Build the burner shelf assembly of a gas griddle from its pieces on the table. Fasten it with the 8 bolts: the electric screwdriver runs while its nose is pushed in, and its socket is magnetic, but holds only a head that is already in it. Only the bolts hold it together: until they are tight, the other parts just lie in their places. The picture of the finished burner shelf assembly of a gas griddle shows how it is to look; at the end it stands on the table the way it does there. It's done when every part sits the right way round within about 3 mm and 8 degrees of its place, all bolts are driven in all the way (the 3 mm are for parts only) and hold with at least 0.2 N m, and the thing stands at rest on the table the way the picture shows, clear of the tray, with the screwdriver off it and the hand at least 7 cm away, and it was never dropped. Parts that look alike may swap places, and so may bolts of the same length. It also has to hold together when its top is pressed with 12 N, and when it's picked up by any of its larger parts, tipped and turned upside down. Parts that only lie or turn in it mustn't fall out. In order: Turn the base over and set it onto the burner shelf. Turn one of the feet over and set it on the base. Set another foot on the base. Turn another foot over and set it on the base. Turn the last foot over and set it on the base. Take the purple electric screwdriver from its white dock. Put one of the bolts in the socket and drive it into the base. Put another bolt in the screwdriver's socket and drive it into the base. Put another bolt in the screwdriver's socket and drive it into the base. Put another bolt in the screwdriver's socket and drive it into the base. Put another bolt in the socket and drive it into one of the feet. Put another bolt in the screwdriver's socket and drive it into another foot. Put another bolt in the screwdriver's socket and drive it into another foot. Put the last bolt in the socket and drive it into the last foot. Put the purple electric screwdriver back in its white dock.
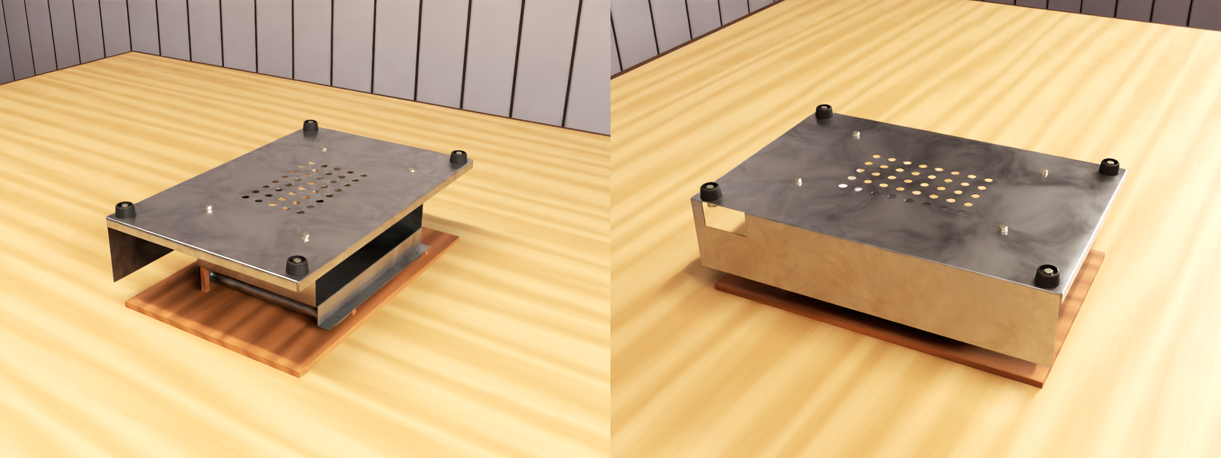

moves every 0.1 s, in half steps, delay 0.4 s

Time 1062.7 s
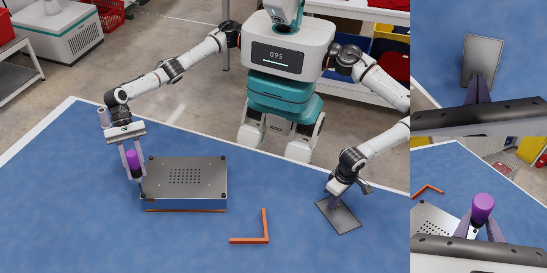C545 R435725430524571434406501467036e457695537 L602779435497600504424500435002e669701470

L448454495486522508500e490488490
R499508499 L424458494480532511500
L407462494474540514500
L398466497472542517500
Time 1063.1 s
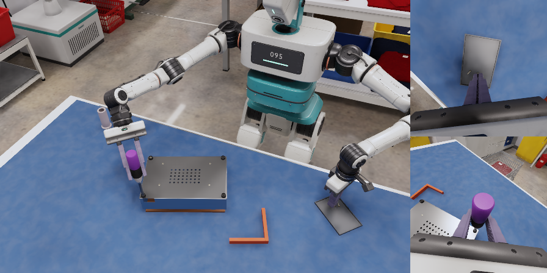C545 R435725430524571434406501467036e457695537 L601774435496600503423499437002e669700470

R500508497 L395464499472544520500
L393460502470546518500
L390462502469548520500
R499508499 L385468501469548520500e463508483
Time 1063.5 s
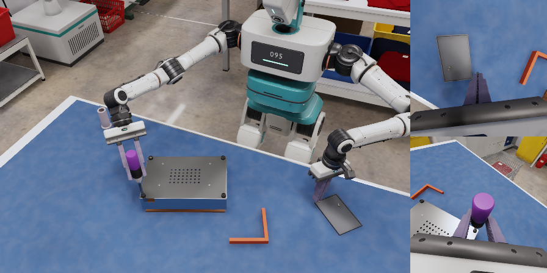C545 R435726430524571434406501467036e457695537 L584765434486598488410482460002e665699467

L387470502469548520500
R500508497 L391470504469548520500
R500508497 L392474505469550520500
R499510499 L388478506469550520500
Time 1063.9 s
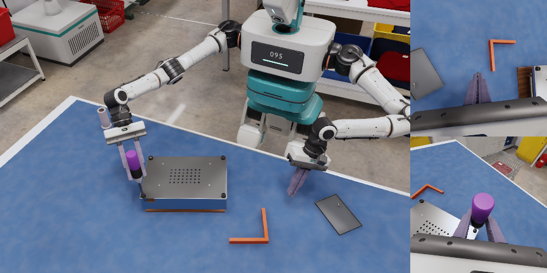C545 R435726430524571434406501467036e457695537 L559757434466591475406465500002e658701463

L385480506467550521500e455514488
L385482506467548521500
L388486506467548521500
L390494508467550521500
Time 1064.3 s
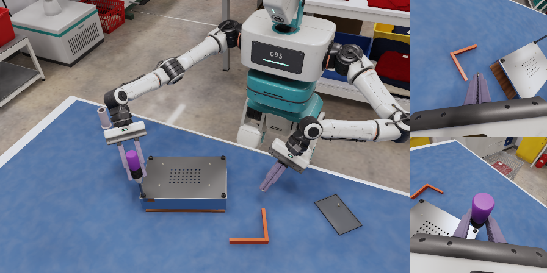C545 R435726430524571434406501467036e457696537 L535750435443578472421458544002e649704459

L391500509467550521500e438508494
L392502514470548521500
L404502511472542520500e429496494
L419506504474534517500
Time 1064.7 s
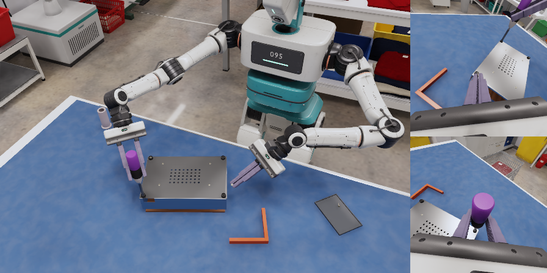C545 R435726430524571434406501467036e457696537 L509746437424562481451464579002e637707457

L429504500476530515500
L429510502477532517500
L428520507476532515500
L439528510480526514500
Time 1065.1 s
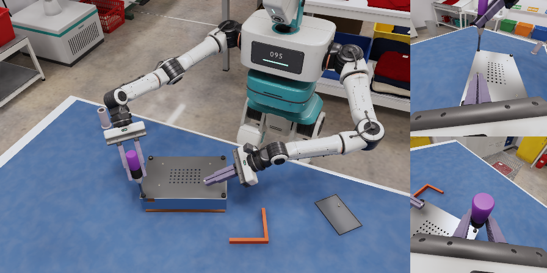C545 R435726430524571434406501467036e457696537 L487746440412547498486480597002e622708455

L465534507489514508500
L487532501494504503500
L497522497
L500514497
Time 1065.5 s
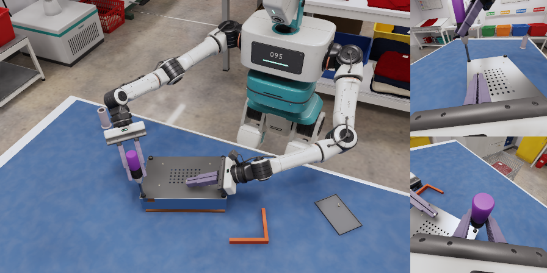C545 R435726430524571434406501467036e457696537 L471749442408537513512496599002e605719462

L499508499
L499504499
hold
hold
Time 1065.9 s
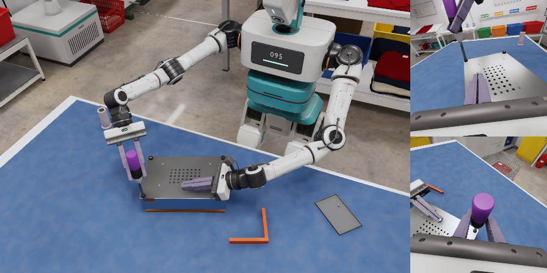C545 R435726430524571434406501467036e457696537 L468754442408535515516500599002e597723466

hold
hold
hold
hold
hold
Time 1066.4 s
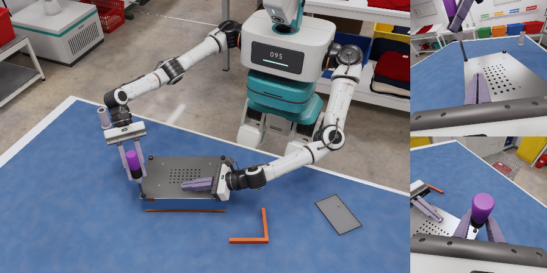C545 R435726430524571434406501467036e457696537 L468755442407535515516500599002e597724467

hold
hold
hold
hold
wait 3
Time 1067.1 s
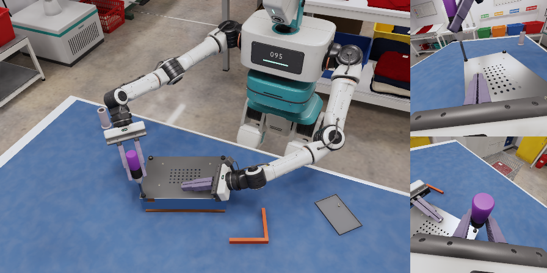C545 R435726430524571434406501467036e457696537 L468755442407535515516500599002e597724467

hold
hold
hold
hold
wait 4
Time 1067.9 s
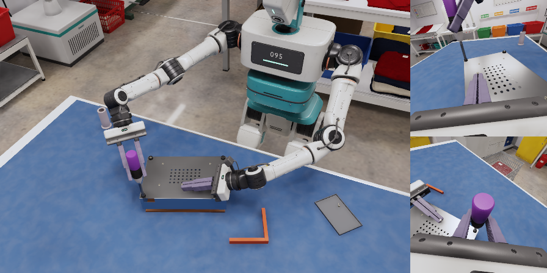C545 R435726430524571434406501467036e457696537 L468755442407535515516500599002e597724467

hold
hold
hold
hold
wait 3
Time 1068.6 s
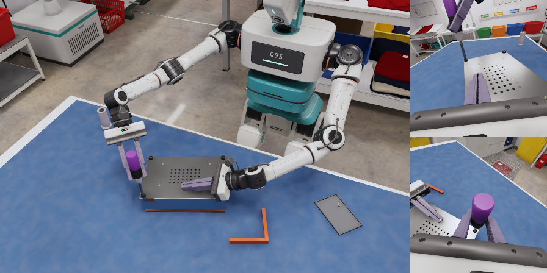C545 R435726430524571434406501467036e457696537 L468755442407535515516500599002e597724467

hold
hold
hold
hold
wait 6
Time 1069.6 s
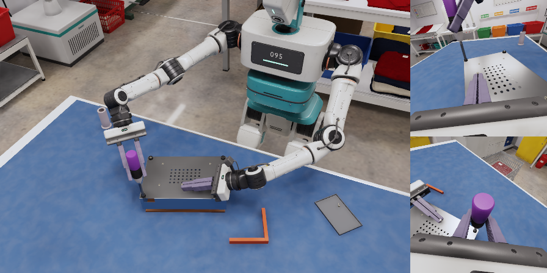C545 R435726430524571434406501467036e457696537 L468755442407535515516500599002e597724467

hold
R499506499
R499500499
R499492499
R497486500
R497478500
R499460499
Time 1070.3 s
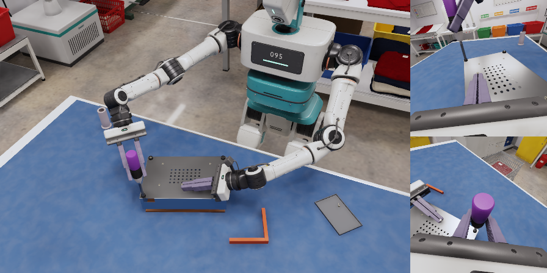C545 R435726430524571434406501467036e457696537 L468755442407535515516500599002e597724467

R501450499 L501502499
R511462497 L506492500
R521472499 L514480500499500501500
R545478500e487518518 L537466500499496504500
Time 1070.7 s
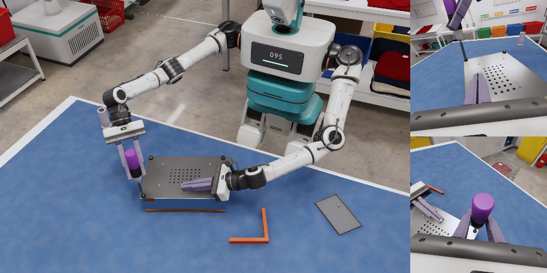C545 R434723430524571434406501467036e457695537 L468755442407535515516500599002e597724467

R569486505499498499500 L564464499500494506500
R589492505 L586472496500492508500
R593494503 L599482498501492510500
R598494502500498500500 L605486498503492511500
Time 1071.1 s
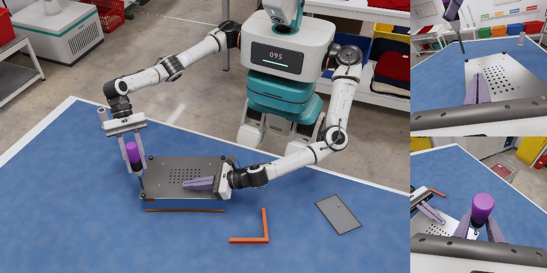C545 R438716429523571434405500467036e457692536 L470752442407534514516501599002e599723465

R599492503 L603490496501492510500
R596492503 L602498498501490510500
R593494503 L602504498501490510500
R593496503e510508490 L606512496501492510500
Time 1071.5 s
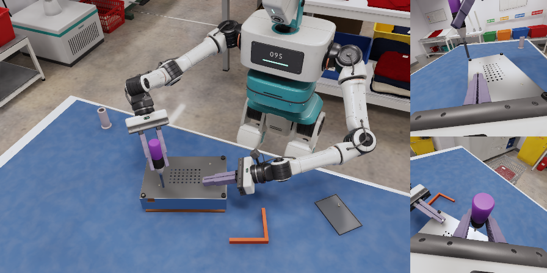C545 R457715430524571434406500467036e455700541 L490746441405529507508501600002e622724462

R592494502499498499500 L606518496500492508500
R592492505 L603522496500490508500
R595492508 L596524498500490508500
R596494506500498500500 L578524496499492507500
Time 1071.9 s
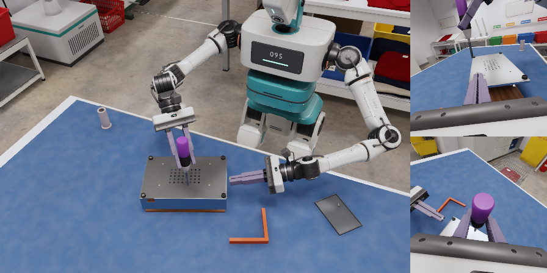C545 R478714431524571434406500466036e456704540 L513747441403522500500501600002e645727469

R596496503 L555520496500492506500
R593498503501498499500 L528510497
R593496506
R595494505500498500500
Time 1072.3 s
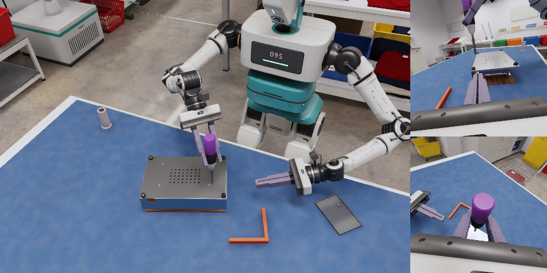C545 R499712432524570433406500466036e460706537 L535752441402517493493500600002e663731483

R596492503
R592494508
R585498512499498499500
R562506509
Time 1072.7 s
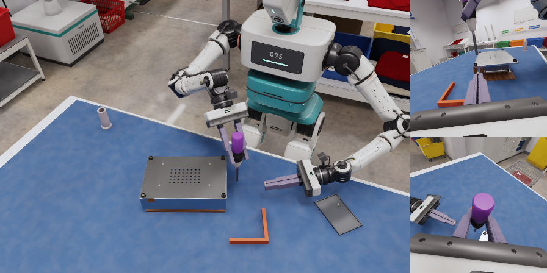C545 R520712433525571434406501465036e467706530 L540753440402515491490500600002e668732489

R538514504
R517516500
R504514499
R500508500
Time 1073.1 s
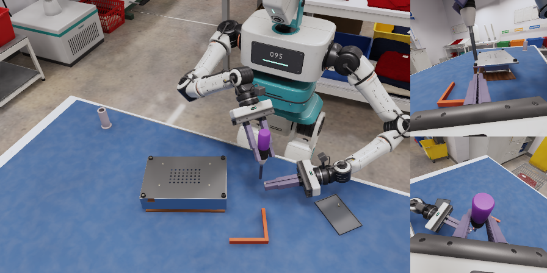C545 R540712435526570434407501464036e476706523 L540753440402515490490500600002e668732489

R500504500
R500502500
hold
hold
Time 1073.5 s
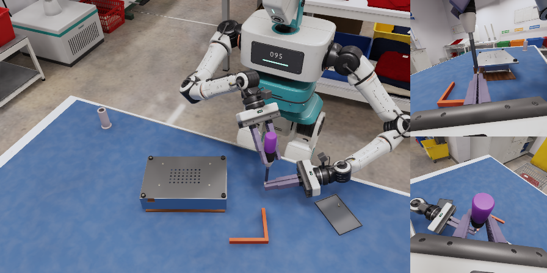C545 R543715435526570434407501464036e478708523 L540753440402515490490500600002e668732489

hold
hold
hold
hold
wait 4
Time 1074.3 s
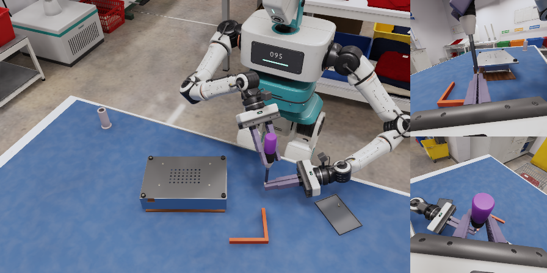C545 R543716435526570434407501464036e478708523 L540753440402515490490500600002e668732489

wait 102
R497508503
R497516503e491504506
R497518500
R500512500
R499510501
R499508501
R499508501
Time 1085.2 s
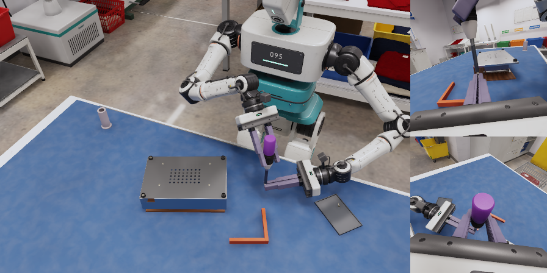C545 R543719435526570434407501464036e477709524 L540753440402515490490500600002e668733489

hold
R499508501
hold
R500510503 L500494500
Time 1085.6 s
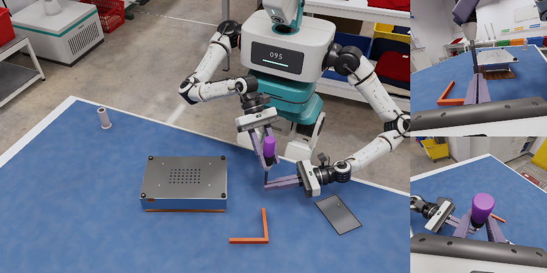C545 R543720435527570434407501464036e477710524 L540754440402516491490500600002e668732489

R501508504
R500508503
hold
R499504501
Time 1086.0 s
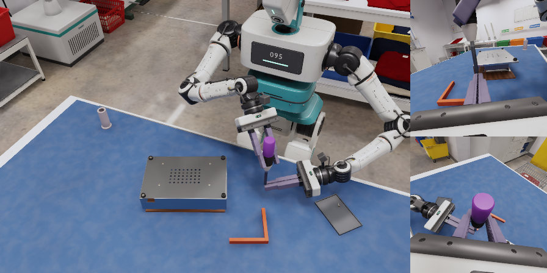C545 R542720435526570434407501464036e477710524 L540754440402516491490500600002e668732489

R499500501
R499496501
R500496500
R500496500
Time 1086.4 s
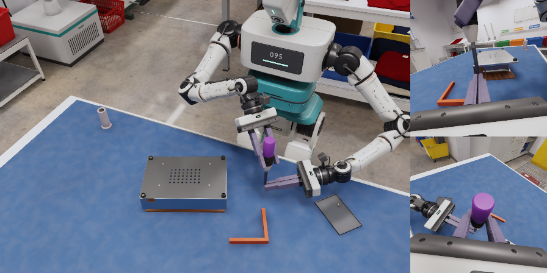C545 R542720435526570434407501464036e477710525 L540754440402516491491500600001e668732489

hold
hold
hold
hold
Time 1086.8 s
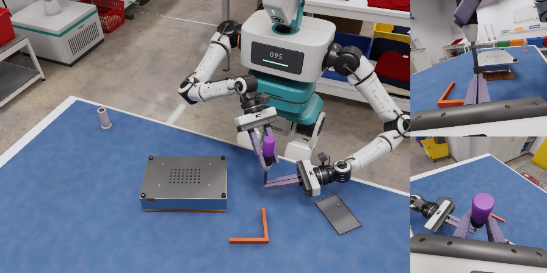C545 R542720435526570434407501464036e477710524 L540753440402515491490500600001e668732489

hold
hold
hold
hold
R501498501501500501500
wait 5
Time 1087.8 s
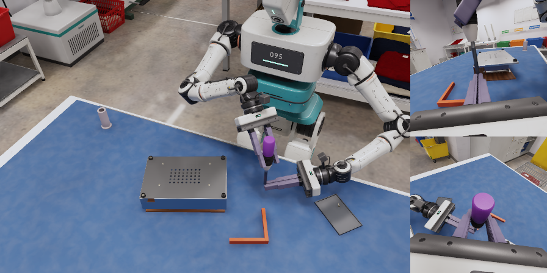C545 R542720435526570434407501464036e477710524 L540753440402515491490500600001e668733489

R499498501
hold
hold
hold
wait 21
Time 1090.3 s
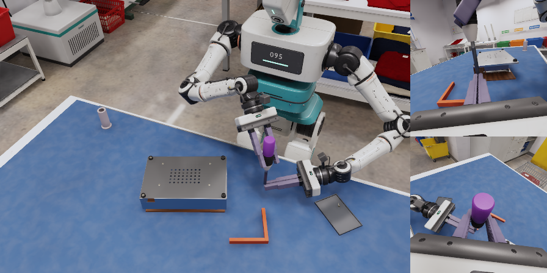C545 R542720435526570434407501464036e477710524 L540753440402515491490500600001e668733489

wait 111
L500500500500500500519
hold
hold
hold
R501496501 L503500500
R499486501 L513500501
R493474499 L528502500501500499500
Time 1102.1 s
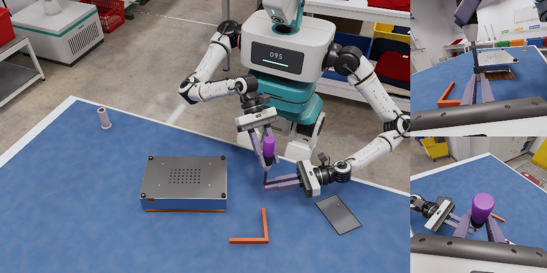C545 R542720435526571434407501464036e477710524 L540753440402515491490500600020e668733489

R472472494 L542504497509502494500
R446478488 L552506490518502487500
R421486485 L552510479533502476500
R408494484 L551516472544500465500
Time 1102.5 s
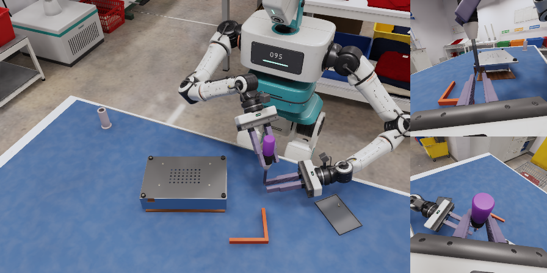C545 R542718435526571434407501464036e477709524 L542754440402515491490500600020e669732490

R404504482 L557518469547494454500
R407510483 L561516473544488448480
R421512485 L562512478540482446500
R436514490499502501500 L564508482534476444500
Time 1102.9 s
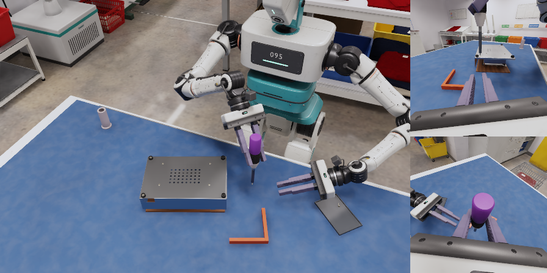C545 R529714432526571434407501464036e472706526 L553756437405530496490482598020e675722487

R463516494 L564504488530468442500
R487516501 L565504492526462444500
R499510504 L569506496523458446500
R501506504 L572508502520454449500
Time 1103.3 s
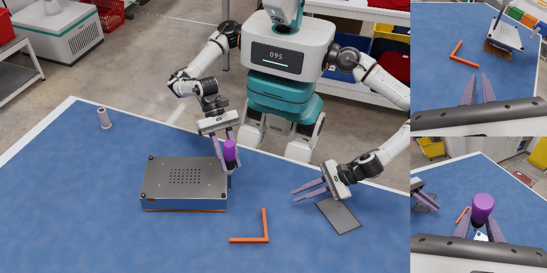C545 R510717428526571434407501464036e466707531 L567759431424564502468460586004e676705478

R501504501 L573512512519454453500
R501502501 L576518520519452456500
R501500501 L576524526517450460500
R501498501500498500500 L575530530517450463500
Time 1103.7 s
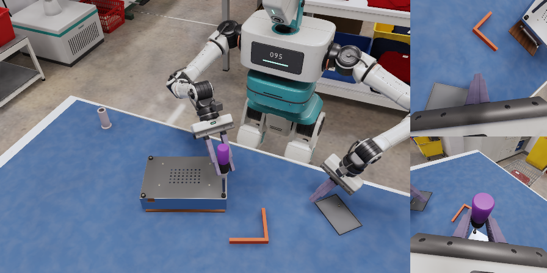C545 R507720428526570434407500464036e464709534 L582760430456590499430467563000e674700474

L568534531514454469500
L554536529510462479500
L532534519506478489500
L513528507503492494500
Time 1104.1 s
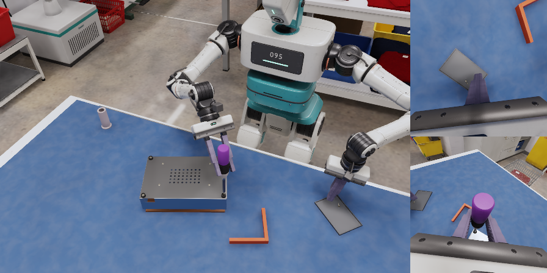C545 R507721428526571434407500464036e464710534 L599764434487599501405488528000e672699473

L501518504
hold
hold
L500500500
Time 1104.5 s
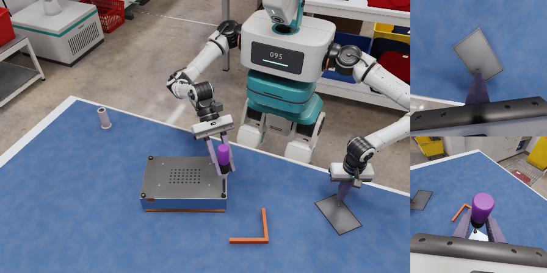C545 R507721428526571434407500463036e464710534 L609771439500600506400500504000e674699474

hold
hold
hold
hold
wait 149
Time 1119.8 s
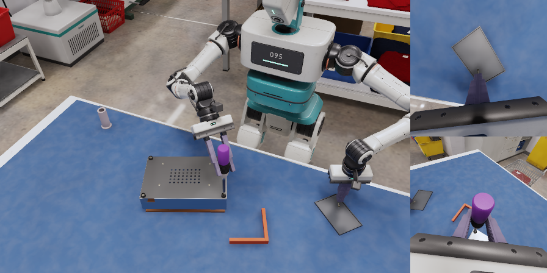C545 R507721428526571434407500463036e464710534 L609773439501600506400501504000e673700474

hold
hold
hold
hold
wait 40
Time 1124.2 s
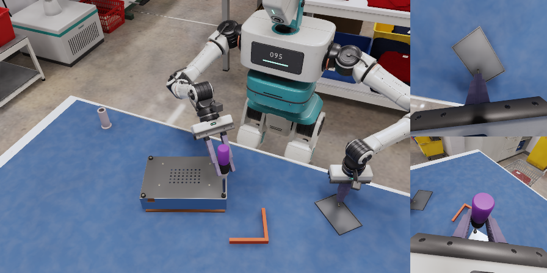C545 R507721428526571434407500463036e464710534 L609773439501600506400501504000e673700474

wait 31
R499498501 L501504496497504500500
R497500500 L500514489493512501500
L500520489492516500500
L500518492494510500500
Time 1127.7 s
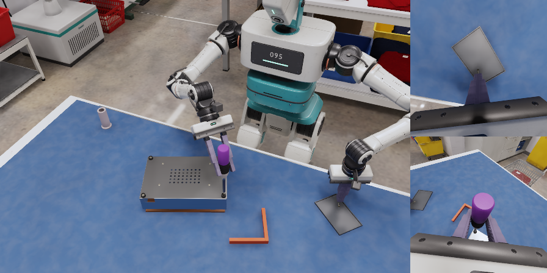C545 R507721428526571434407500463036e464710534 L609773439501600506400501504000e673700474

R500500500 L499512496496504501500
R500504500 L500510500
R500508500 L501508499
R500508500 L500504497
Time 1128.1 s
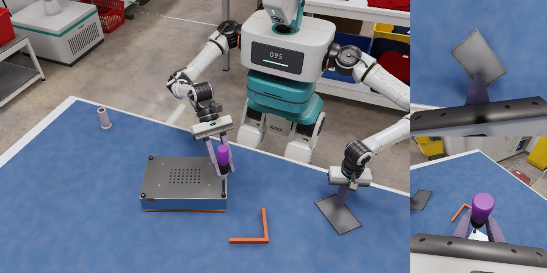C545 R506721428526571434407500463036e464710534 L609776437501600502401501512000e673700474

R499506499 L499504493
R497502500 L499504487
R494500500 L499504484
R497498500 L500506486
